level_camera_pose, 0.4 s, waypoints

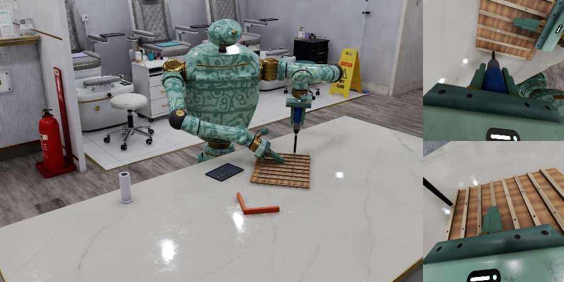R 309 784 1707, 86 48 -20, -22 -1 -98, 0. L 387 639 1802, -1 100 -1, -97 -1 22, 34. Base. Camera 816, 0 38 93, 100 0 0
R577696677586548480478499402000 L597660701499600499403499522034 B500500500

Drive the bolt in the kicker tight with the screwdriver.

R577699677584551480477500403000 L596652700499600498403500523000
